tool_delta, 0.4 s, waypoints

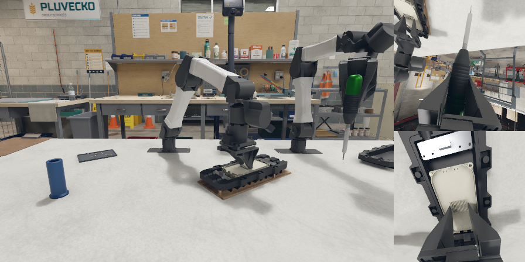R 164 263 665, 0 100 1, 56 0 -83, 35. L 435 57 602, -57 56 -59, 72 -1 -70, 35. Camera 312, 0 22 98, 100 0 0

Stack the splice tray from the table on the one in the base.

R500502500499500500499 L500500500500500500490
